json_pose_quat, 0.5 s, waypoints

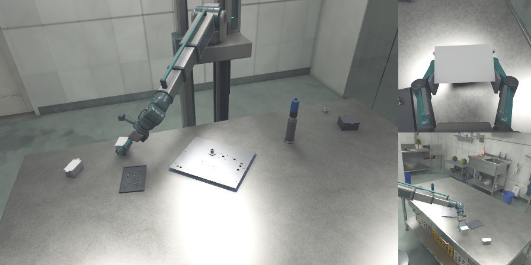R 565 -549 41, -23 -65 -72, -94 35 -1, 65. Base. Camera 1682 -464 831, -80 19 -57, 25 97 -4
{"arm": {"position": [0.565, -0.549, 0.041], "rotation": [0.303, 0.528, -0.763, 0.218], "gripper": 0.065}, "base": [0.000, 0.000, 0.000]}

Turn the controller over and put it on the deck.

{"arm": {"position": [0.621, -0.473, 0.090], "rotation": [0.149, 0.516, -0.822, 0.192], "gripper": 0.057}}
